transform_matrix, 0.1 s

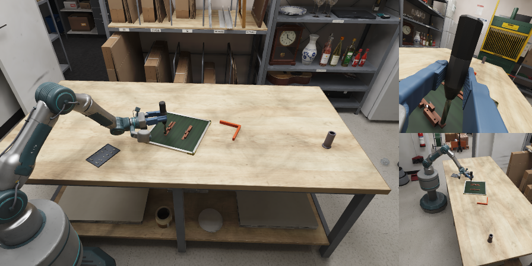R 604 -499 141, 29 -96 3, -96 -29 0, 33. Base. Camera -473 -708 926, 77 2 -63, 3 -100 1
matrix: -0.010 -0.956 0.292 0.604 0.026 -0.292 -0.956 -0.499 1.000 -0.002 0.027 0.141; gripper: 0.033
base: 0.000 0.000 0.000

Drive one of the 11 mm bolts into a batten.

matrix: -0.005 -0.956 0.292 0.604 0.017 -0.292 -0.956 -0.498 1.000 0.000 0.017 0.135; gripper: 0.001
